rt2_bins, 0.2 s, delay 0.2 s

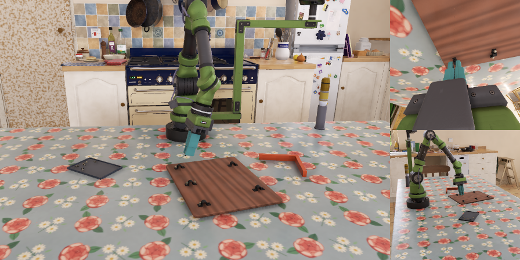R 335 -12 65, 7 -27 -96, 98 18 2, 6. Camera 1259 -83 433, -95 9 -31, 9 100 1

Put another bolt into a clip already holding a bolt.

0 129 128 122 128 128 128 255
